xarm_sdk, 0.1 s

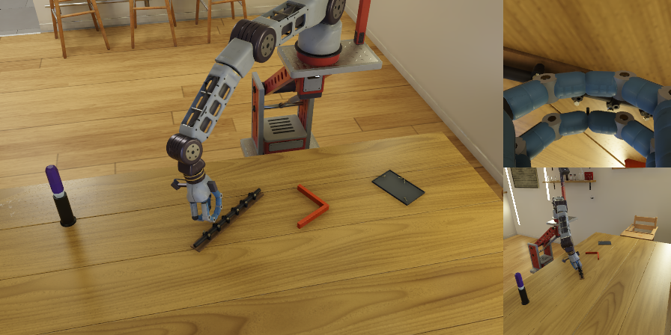R 752 -497 44, 14 23 -96, -86 51 -1, 0, tips 18 -6 129, 18 4 129, -18 7 130, -18 -7 130. Base. Camera 1802 -615 1125, -75 17 -64, 22 98 1
arm.set_servo_cartesian([752.3, -497.3, 44.0, -179.5, 15.7, -120.5])
arm.set_gripper_position(0)
arm.move_thumb(18.4, -5.8, 129.2)
arm.move_index(18.4, 4.3, 129.4)
arm.move_middle(-18.4, 7.2, 130.3)
arm.move_ring(-18.4, -6.6, 130.2)
base.move(0.0, 0.0, 0.0)

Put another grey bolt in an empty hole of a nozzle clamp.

arm.set_servo_cartesian([751.8, -505.5, 35.6, -179.6, 15.7, -125.2])
arm.set_gripper_position(1)
arm.move_thumb(18.4, 3.6, 122.6)
arm.move_index(18.4, -11.0, 118.7)
arm.move_middle(-18.4, -9.8, 118.3)
arm.move_ring(-18.4, 10.4, 118.3)
base.move(0.0, -0.2, 0.0)
